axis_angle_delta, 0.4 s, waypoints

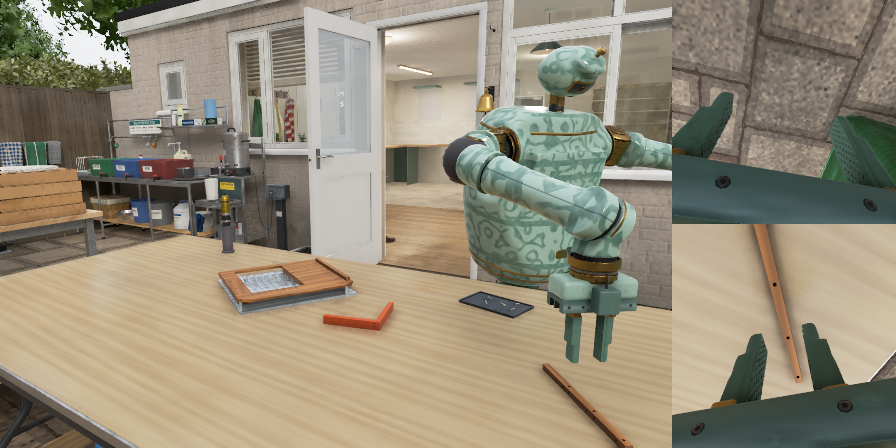R 578 -483 847, 1 0 -100, 39 92 0, 33. L 440 299 921, 0 0 -100, -50 87 0, 86. Base. Camera 1006 -1111 1182, -88 43 -19, 44 90 -2

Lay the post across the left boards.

right position: -0.1 -0.4 -3.7
